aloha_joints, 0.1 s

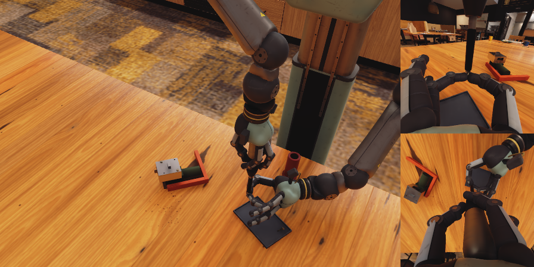R joints 97 3 -119 86 -64 9 83, 516 3 987, -1 -2 -100, 1 100 -2, 25, tips 0 -9 144, 23 2 146, 0 34 146, -23 -1 145. L joints 0 12 -21 64 -33 31 84, 517 14 846, 64 -76 0, -76 -64 0, 0, tips 0 9 129, 23 -78 145, 0 -6 131, -23 -78 145. Torso joints 878. Base. Camera 1121 245 1679, -61 -39 -69, -54 84 0
[0.004, 0.212, -0.367, 1.122, -0.579, 0.549, 1.469, 0.00, 0.000, 0.009, 0.129, 0.023, -0.078, 0.145, 0.000, -0.006, 0.131, -0.023, -0.078, 0.145, 1.695, 0.059, -2.068, 1.494, -1.115, 0.157, 1.447, 0.20, 0.000, -0.009, 0.144, 0.023, 0.002, 0.146, 0.000, 0.034, 0.146, -0.023, -0.001, 0.145, 0.878, 0.000, 0.000, 0.000]

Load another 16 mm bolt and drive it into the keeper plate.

[0.004, 0.212, -0.367, 1.122, -0.579, 0.549, 1.469, 0.00, 0.000, 0.003, 0.125, 0.023, -0.078, 0.145, 0.000, 0.002, 0.126, -0.023, -0.078, 0.145, 1.696, 0.064, -2.068, 1.498, -1.114, 0.156, 1.446, 0.08, 0.000, 0.009, 0.134, 0.023, 0.001, 0.145, 0.000, 0.007, 0.138, -0.023, -0.001, 0.145, 0.878, 0.000, 0.000, 0.000]
